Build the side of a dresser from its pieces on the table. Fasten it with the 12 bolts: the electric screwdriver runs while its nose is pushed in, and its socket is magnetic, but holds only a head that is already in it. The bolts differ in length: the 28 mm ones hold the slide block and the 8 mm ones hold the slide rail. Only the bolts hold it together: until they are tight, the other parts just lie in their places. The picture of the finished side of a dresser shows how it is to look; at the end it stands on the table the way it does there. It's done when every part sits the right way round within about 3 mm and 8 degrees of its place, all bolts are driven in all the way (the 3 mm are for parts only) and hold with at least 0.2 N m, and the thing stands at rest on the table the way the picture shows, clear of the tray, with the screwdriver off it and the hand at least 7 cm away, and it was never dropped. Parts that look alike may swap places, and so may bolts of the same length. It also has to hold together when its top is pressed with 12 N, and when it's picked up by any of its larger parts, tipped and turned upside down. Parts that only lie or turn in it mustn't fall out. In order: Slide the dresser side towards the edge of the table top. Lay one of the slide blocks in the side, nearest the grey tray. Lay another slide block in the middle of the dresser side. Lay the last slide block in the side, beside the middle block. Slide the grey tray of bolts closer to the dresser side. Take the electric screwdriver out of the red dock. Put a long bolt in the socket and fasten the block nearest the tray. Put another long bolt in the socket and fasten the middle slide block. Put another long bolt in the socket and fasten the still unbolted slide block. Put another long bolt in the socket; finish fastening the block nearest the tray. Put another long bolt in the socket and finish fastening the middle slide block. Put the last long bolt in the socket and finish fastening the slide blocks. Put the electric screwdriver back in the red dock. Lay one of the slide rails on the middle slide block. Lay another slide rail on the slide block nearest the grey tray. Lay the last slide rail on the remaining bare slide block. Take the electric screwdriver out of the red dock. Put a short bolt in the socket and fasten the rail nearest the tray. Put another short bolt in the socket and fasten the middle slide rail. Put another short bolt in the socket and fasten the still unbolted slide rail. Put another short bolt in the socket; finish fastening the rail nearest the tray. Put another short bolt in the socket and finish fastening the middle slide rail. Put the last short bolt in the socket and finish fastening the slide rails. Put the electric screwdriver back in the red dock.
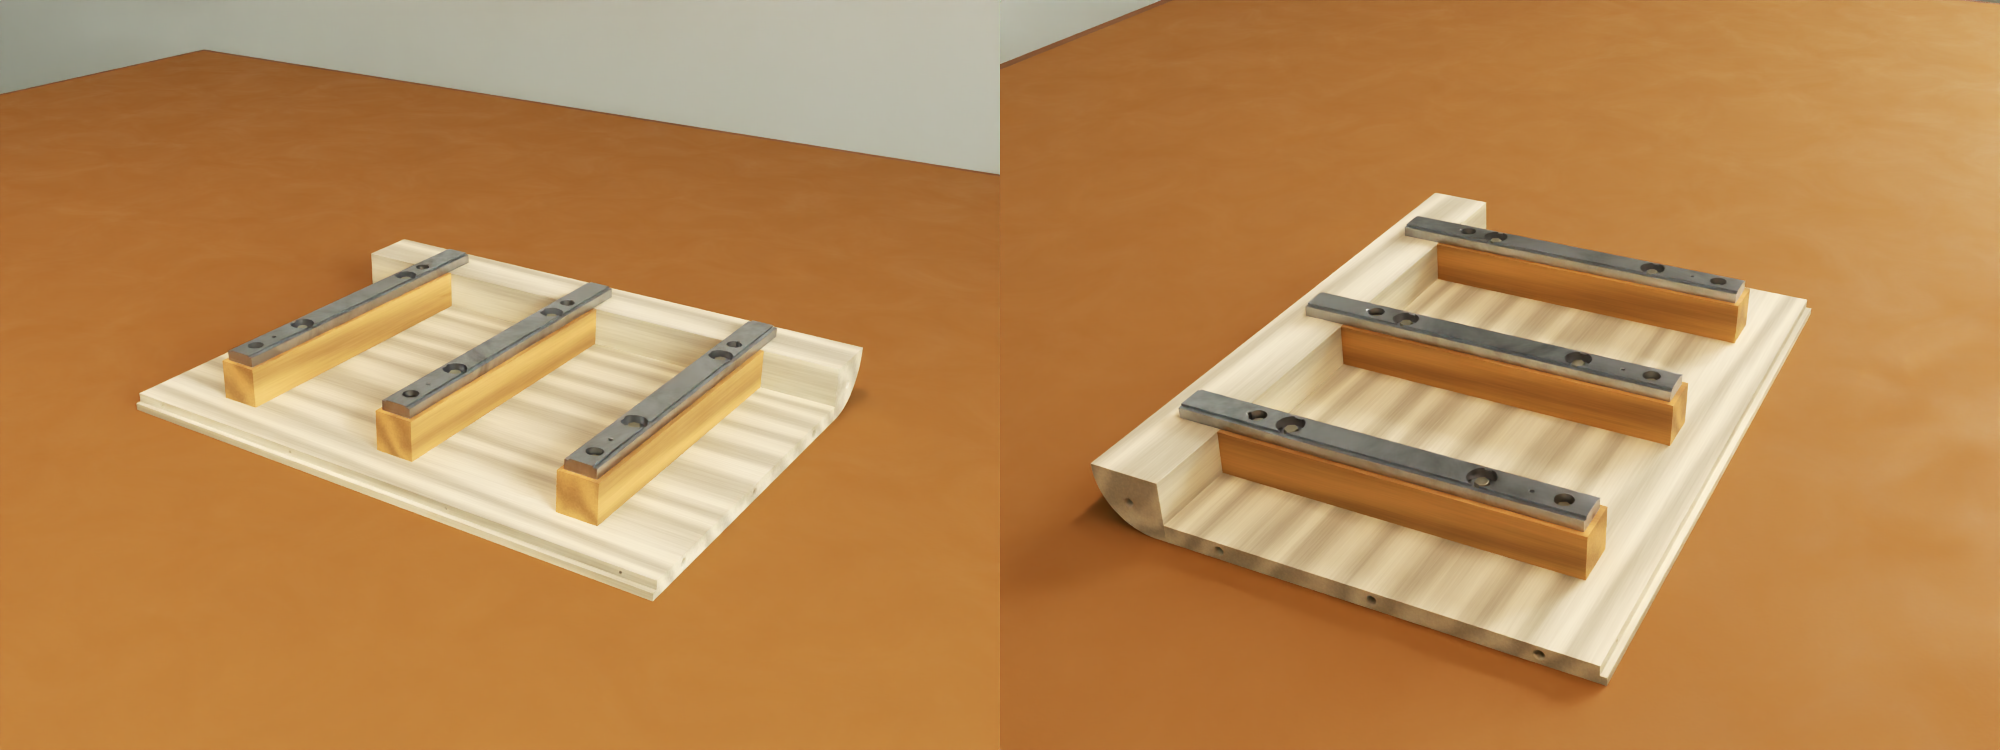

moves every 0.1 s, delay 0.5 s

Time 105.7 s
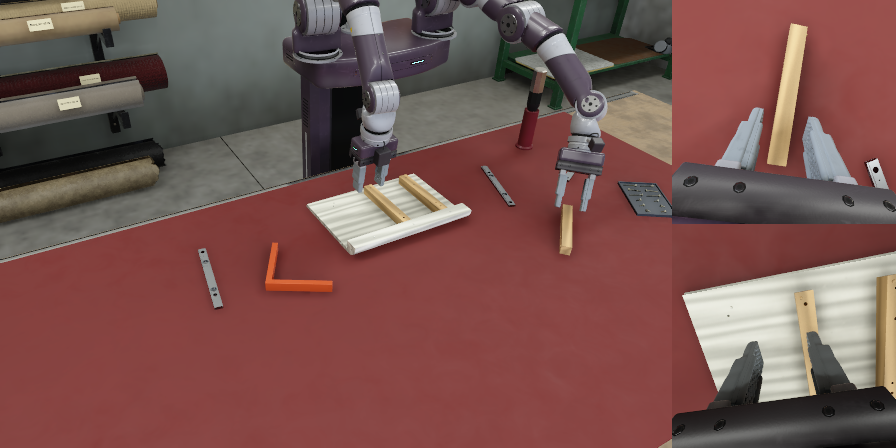C535 R522676540494599512587500548048e508570580 L637683527483585450405500532044e614601609

L499502501
hold
hold
L499499501500500500460
L500499501500500500460
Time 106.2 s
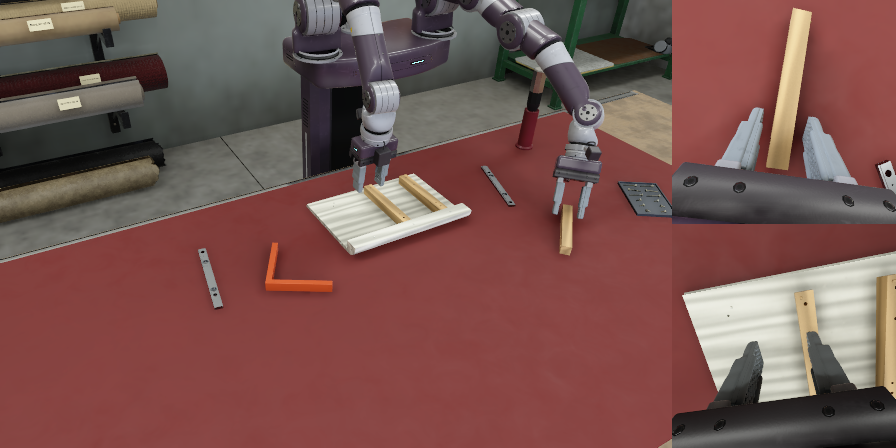C535 R522676540494599512587500548048e508570580 L637689528483585450405500532044e614606608

L500499501500500500462
hold
hold
hold
hold
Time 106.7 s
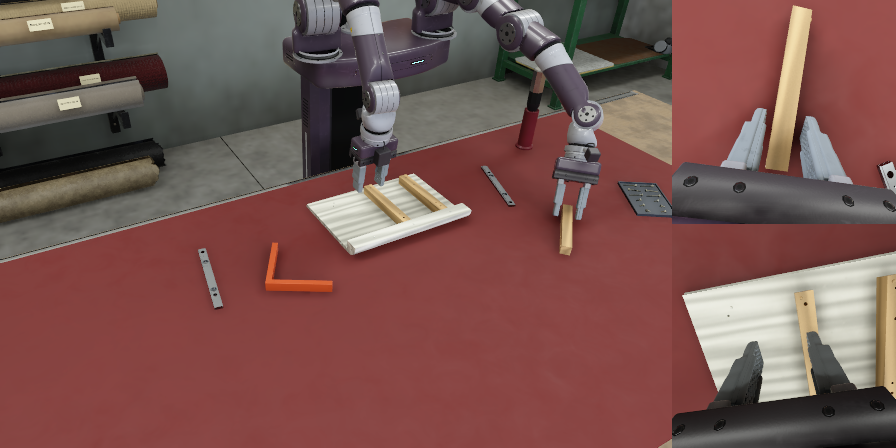C535 R522676540494599512587500548048e508570580 L637689528483585450405500532020e614606608

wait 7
L499495501
L498483501
L496472505
L490470518
L484474532
L478482541
L476489544
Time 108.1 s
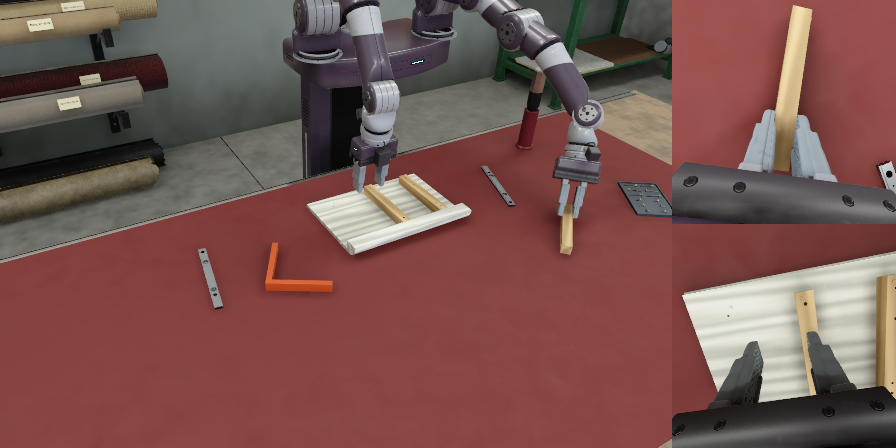C535 R522676540493599513587500548048e508570580 L637686528483585450405500532021e614603608

L475493544
L474494543e485478526
L475494541
L478494536
L485494526
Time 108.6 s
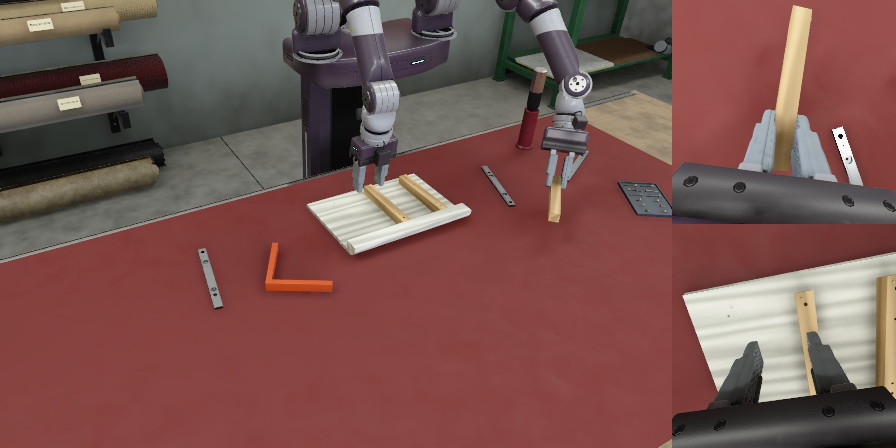C535 R522676540493599513587500548048e508570580 L627674546484584449405501531021e609580618

L491497517
L496499508
hold
hold
hold
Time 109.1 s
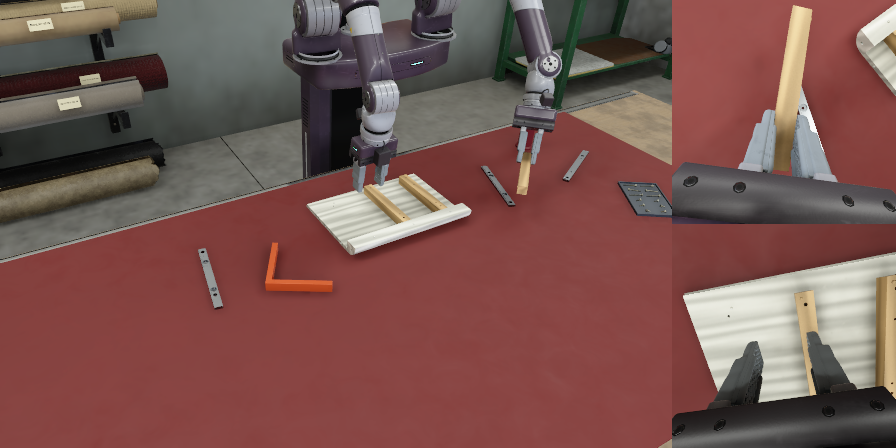C535 R522676540494599513587500548048e508571580 L617671563484584449405501531021e602570631

hold
R500496501 L500496501
R500491501e501491498 L500490501
R499484501e501483498 L500483501
R499478501e501478498 L500478501
R499473501e500475499 L499474501
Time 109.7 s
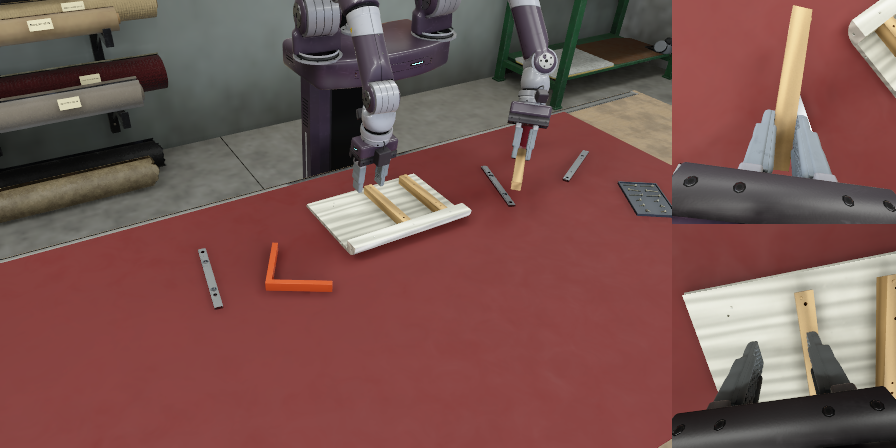C535 R522676540494599512587500548048e508571580 L616671565483585450405500532021e601569632

R500469501e501471499 L499469501e500471500
R500467501e501468499 L499466501e501468499
R500466501e501467499 L500466501e501468499
R500467500e500469499 L500467500e501469499
R500470501e500471499 L500470500e501471499
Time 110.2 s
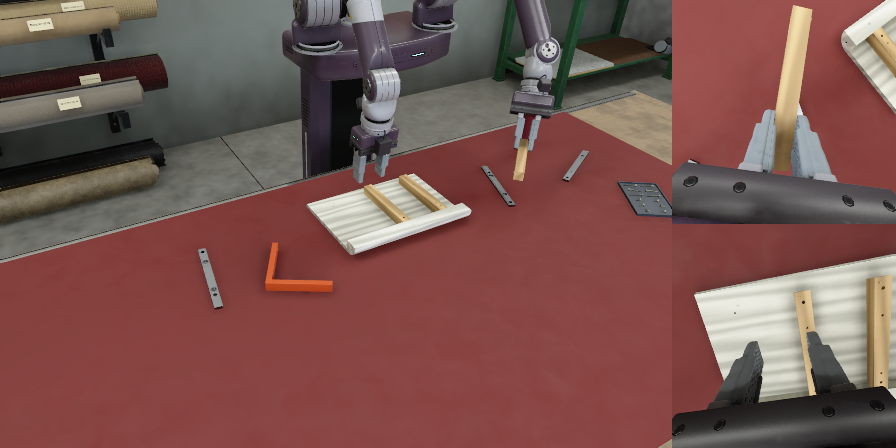C535 R522665540494599512587500548048e508561580 L616660565483585450405500532021e601560632

R499474501e500475499 L499474501
R499479501e500480499 L499479501
R499485501 L500485501
R500493501 L500492501
R500497501
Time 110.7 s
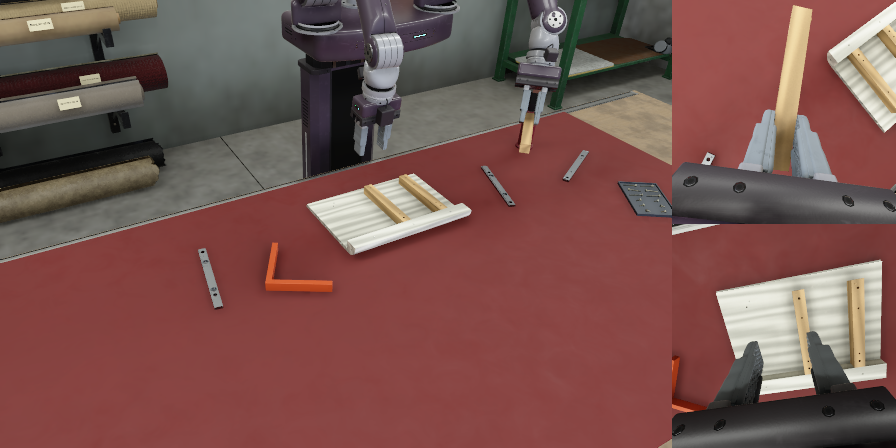C535 R522649540494599512587500548048e508543580 L616644565483585450405500532021e601542632

hold
hold
hold
hold
hold
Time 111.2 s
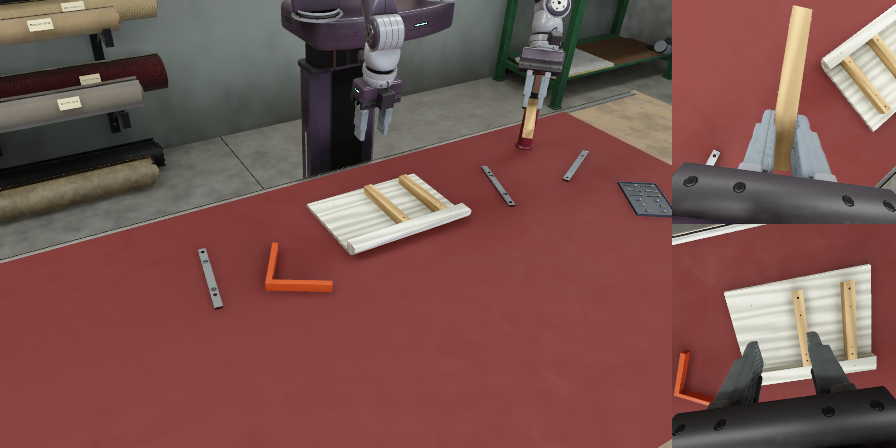C535 R522643540494599512587500548048e508538580 L616638565483585450405500532021e601536632

R500499501500500500508 L499499501
R509498505501503496500 L490501502501497506500
R520496510502507490500e500493500 L478504503502492513500
R529495515503511485500 L465507504505487520500
R535494519505514481500 L456508504507484525500
R539493520506515479500 L451509505508484528500
R541492520507515479500 L452507506509484529500
R543491520509514479500 L457507505510485527500
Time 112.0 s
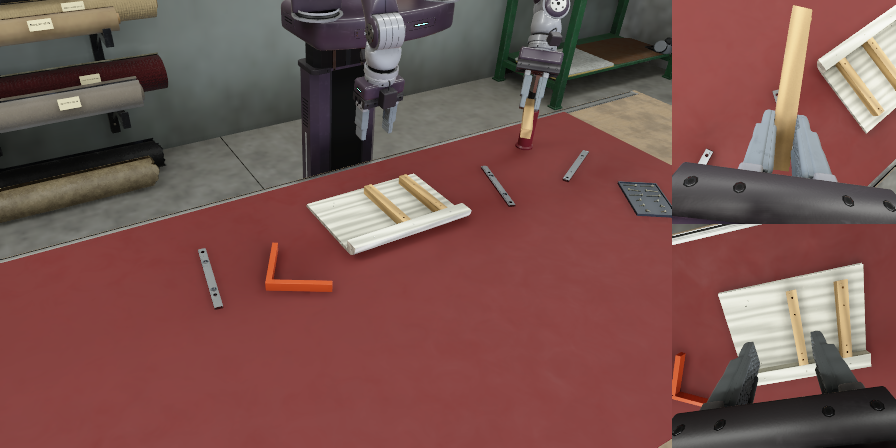C535 R526642542501599514590493544056e508536580 L612639566478584450404490526021e601537631

R544489520510514479500 L462507504510487524500
R540489519510513480500 L470506503508490519500
R535490518510511481500 L478504503506493513500
R527491515509508485500 L487501502503497507500
R518494511507506489500 L495500501501499503500
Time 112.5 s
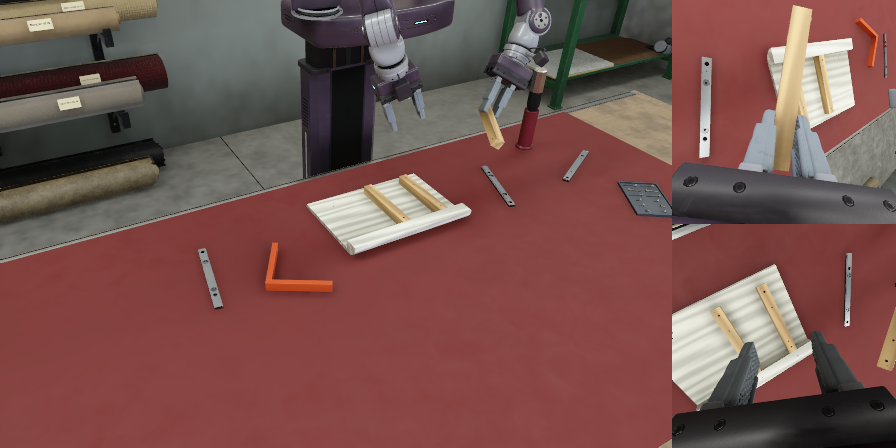C535 R548639552539590519589458517056e508535584 L588644568453575454417444492021e599540625

R510496506 L499499501
R504498503501501497500
hold
hold
hold
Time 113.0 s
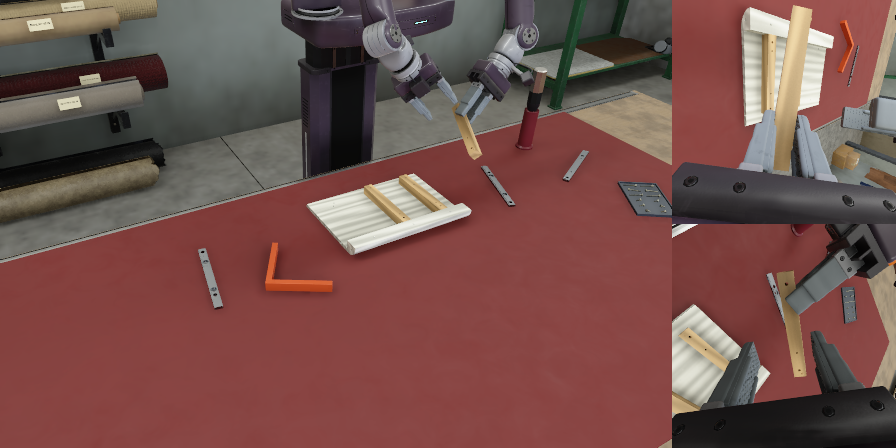C535 R565635559566571522574433493056e509539585 L578646569443569455433430477021e598544622

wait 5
R501501501500500500486
R508509499
R515517497
R519522496500500499500
R519522497
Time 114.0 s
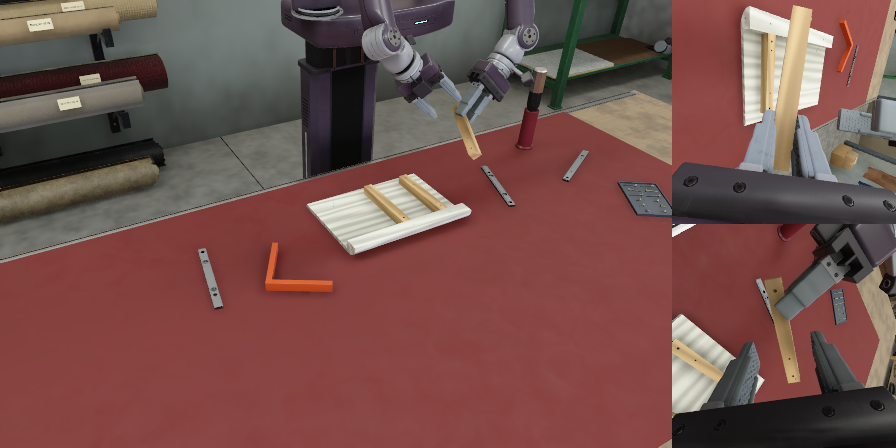C535 R566634560568570522572432491056e509539585 L578646569443569455433430477021e598544622

R516518500
R513514502
R511511503
R510509504
R506505503
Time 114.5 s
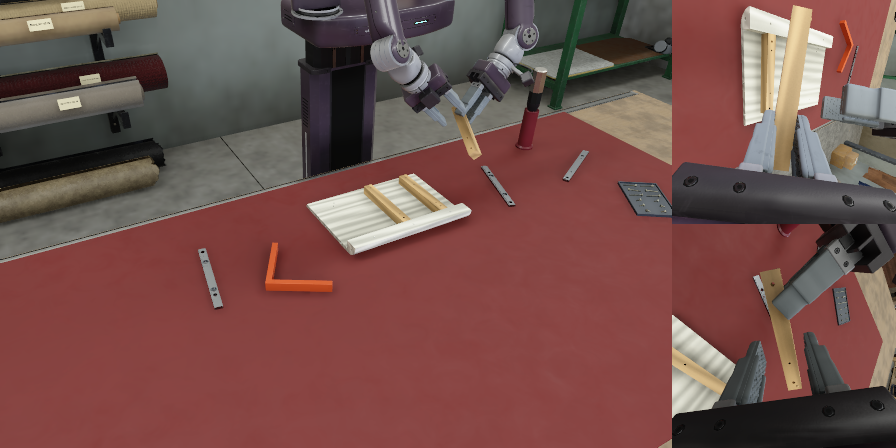C535 R572642558568569523572431491042e514548581 L578646569443569455433430477021e598544622

hold
hold
hold
R499499501500500500460
R499499501500500500460
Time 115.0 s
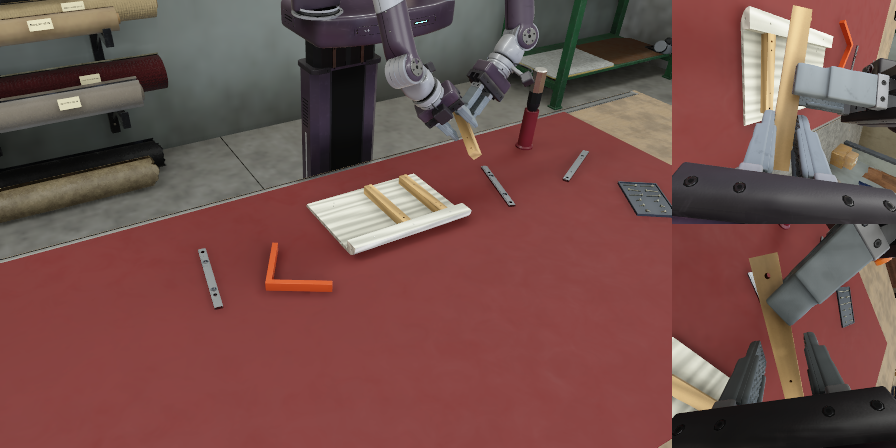C535 R579650559569569523572431491042e518554580 L578646569443569455433430477021e598544622

R500499501500500500460
hold
hold
hold
hold
hold
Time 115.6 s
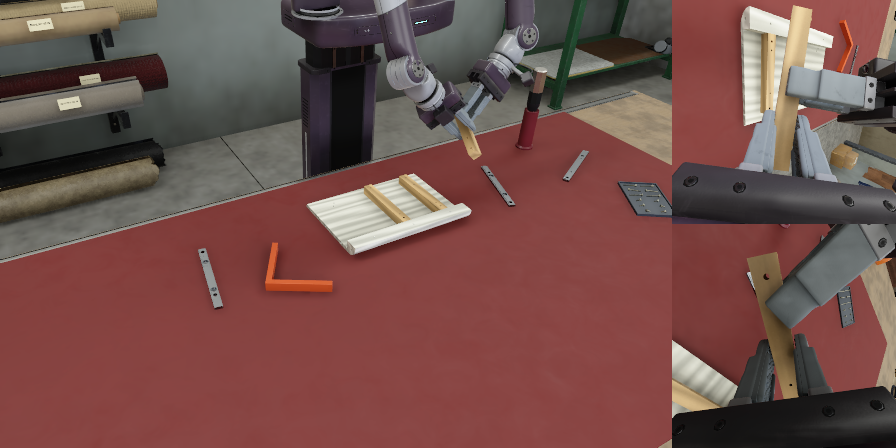C535 R579650559569569523572431491020e518553580 L578646569443569455433430477021e598544622

hold
hold
L499499501500500500527
hold
hold
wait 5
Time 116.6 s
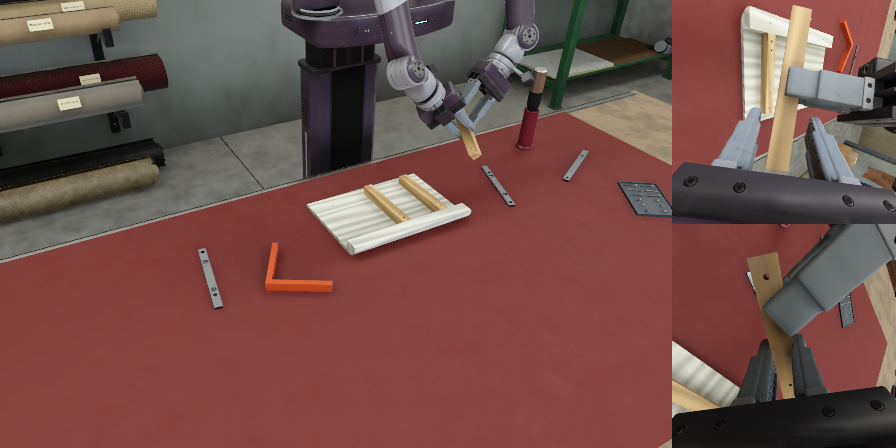C535 R579650559569569523572431491020e518553580 L578646569443569455433430477048e598544622

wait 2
R497502499 L502496503
R490510493501502501500 L510487509
R482516488505507505500 L517480515498504496500
R474516486512516511500 L520484518493514488500
R468514485517524516500 L519492516490523481500
R467512485518528519500 L515502511488529478500
R468512485518530519500 L511508507488532477500
R469511484517531518500 L509511506489533478500
R469509484515531518500 L508510506490533479500
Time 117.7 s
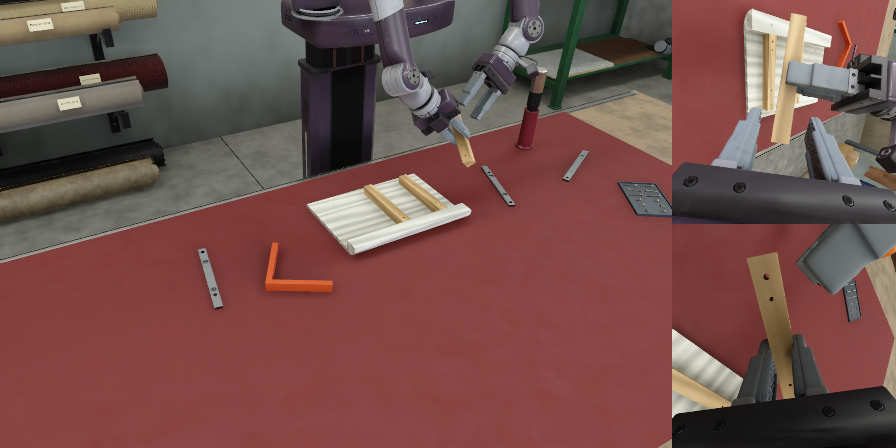C535 R574655555567571522575436481020e516556576 L583640573444570456429432482048e600538627

R468508485514532518500 L508510506490534480500
R467509485513533517500 L508509506491535482500
R467510485511534516500 L508509506493535483500
R466511485510534516500 L509509506493536483500
R466511484509535516500 L509509506494537485500
